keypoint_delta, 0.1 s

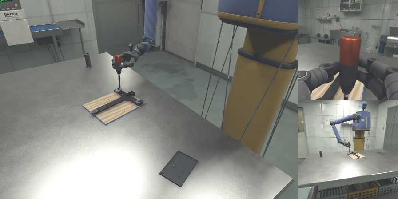R -184 477 1126, -47 9 -88, -88 -1 48, 26, tips 0 -25 176, 15 22 177, -15 23 177. Base. Camera 669, 0 54 84, 100 0 0

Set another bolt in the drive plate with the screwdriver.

R501494498486502508512502494t500519493i500486495m500485494
